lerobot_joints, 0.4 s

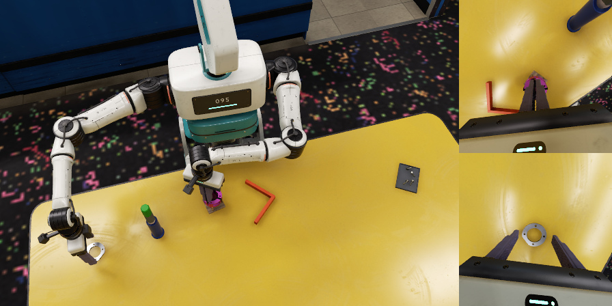R joints 99 68 -107 69 -84 83 -97, 479 -542 35, 0 0 -100, -99 -13 0, 90. L joints 90 -5 -82 83 88 -98 -121, 389 -104 102, 1 0 -100, -49 -87 0, 4. Torso joints 251. Base. Camera 1045 -69 1379, -54 5 -84, 16 99 -5
{"right_j1.pos": 98.7, "right_j2.pos": 68.5, "right_j3.pos": -107.2, "right_j4.pos": 69.5, "right_j5.pos": -83.6, "right_j6.pos": 82.7, "right_j7.pos": -97.3, "right_grip.pos": 70, "left_j1.pos": 90.0, "left_j2.pos": -5.2, "left_j3.pos": -81.9, "left_j4.pos": 83.1, "left_j5.pos": 88.5, "left_j6.pos": -97.7, "left_j7.pos": -121.0, "left_grip.pos": 3, "t1.pos": 251.4, "forward.pos": 0.0, "left.pos": 0.0, "turn_left.pos": 0.0}

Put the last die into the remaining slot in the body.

{"right_j1.pos": 98.7, "right_j2.pos": 68.5, "right_j3.pos": -107.2, "right_j4.pos": 69.5, "right_j5.pos": -83.6, "right_j6.pos": 82.7, "right_j7.pos": -97.3, "right_grip.pos": 70, "left_j1.pos": 89.7, "left_j2.pos": -5.1, "left_j3.pos": -82.0, "left_j4.pos": 83.3, "left_j5.pos": 88.3, "left_j6.pos": -97.5, "left_j7.pos": -120.9, "left_grip.pos": 0, "t1.pos": 251.4, "forward.pos": 0.0, "left.pos": 0.1, "turn_left.pos": 0.0}
